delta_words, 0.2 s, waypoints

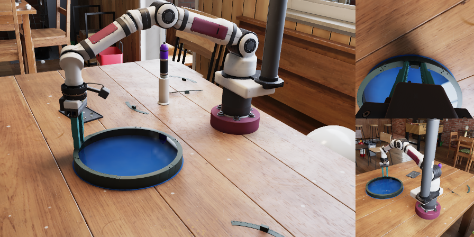R -269 536 1019, 0 100 1, 9 -1 100, 25. Camera 585, 1 41 91, 100 -3 0

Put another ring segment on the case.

R right 2 up 12 away 3 tipaway 0
